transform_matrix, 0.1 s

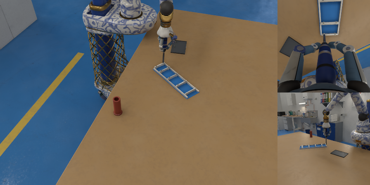R 373 -275 137, 1 -1 -100, -93 -37 -1, 21, tips 0 -17 146, 19 12 146, -14 9 146. Base. Camera 664 -1550 1056, -24 67 -71, 94 33 -1
matrix: 0.367 -0.930 0.012 0.373 -0.930 -0.367 -0.006 -0.275 0.010 -0.008 -1.000 0.137; gripper: 0.021; thumb: 0.000 -0.017 0.146; index: 0.019 0.012 0.146; middle: -0.014 0.009 0.146
base: 0.000 0.000 0.000

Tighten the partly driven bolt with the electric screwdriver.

matrix: 0.367 -0.930 0.011 0.373 -0.930 -0.367 -0.006 -0.275 0.010 -0.008 -1.000 0.137; gripper: 0.020; thumb: -0.001 0.012 0.127; index: -0.017 -0.010 0.116; middle: 0.020 -0.008 0.119
